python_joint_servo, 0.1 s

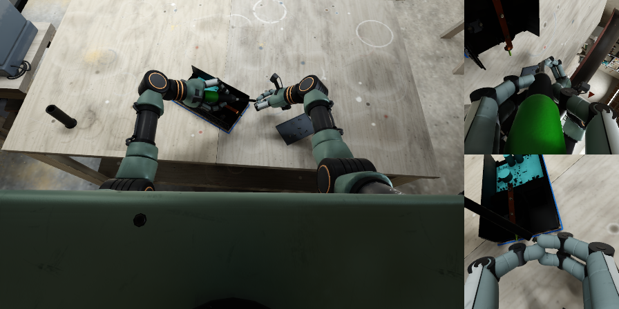R joints 25 0 53 43 -63 29, 608 -92 96, 31 61 -73, 75 -63 -21, 0, tips 0 -5 129, 12 3 130, -12 3 130. L joints 15 -2 76 52 -74 124, 567 37 188, 27 -79 -56, 52 -37 77, 20, tips 0 19 144, 12 -17 146, -12 -19 146. Torso joints 855. Base. Camera 111 1 830, 36 0 -93, 1 -100 0
right.servo_j([0.430, -0.004, 0.925, 0.758, -1.093, 0.510])
right.gripper.move(0.000)
right.move_thumb(0.000, -0.005, 0.129)
right.move_index(0.012, 0.003, 0.130)
right.move_middle(-0.012, 0.003, 0.130)
left.servo_j([0.269, -0.039, 1.321, 0.913, -1.296, 2.159])
left.gripper.move(0.020)
left.move_thumb(0.000, 0.019, 0.144)
left.move_index(0.012, -0.017, 0.146)
left.move_middle(-0.012, -0.019, 0.146)
torso.move(0.855)
base.move(0.000, 0.000, 0.000)

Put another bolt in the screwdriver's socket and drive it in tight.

right.servo_j([0.429, -0.004, 0.926, 0.759, -1.093, 0.509])
right.move_thumb(0.000, -0.001, 0.125)
right.move_index(0.012, 0.000, 0.128)
right.move_middle(-0.012, -0.001, 0.128)
left.servo_j([0.268, -0.039, 1.325, 0.913, -1.298, 2.160])
left.gripper.move(0.005)
left.move_thumb(0.000, -0.010, 0.130)
left.move_index(0.012, 0.006, 0.135)
left.move_middle(-0.012, 0.010, 0.131)
